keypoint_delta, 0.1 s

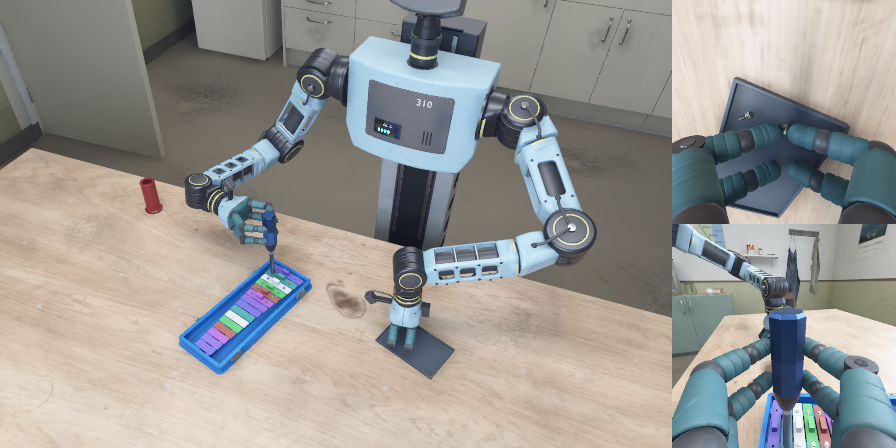R -130 826 894, 82 4 -56, -57 0 -83, 20, tips 19 -17 128, 19 20 131, -19 20 131, -19 -17 129. L 184 989 724, 7 100 -1, 30 -1 96, 4, tips 19 10 109, 19 -10 109, -19 -10 109, -19 10 109. Base. Camera 987, 2 67 74, 100 -3 0

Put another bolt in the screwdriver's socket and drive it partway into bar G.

R500475500492500489509500513t500521490i500462477m500462478r500534480 L500503500501500505498500496t500500500i500500500m500500500r500500500 B500500500
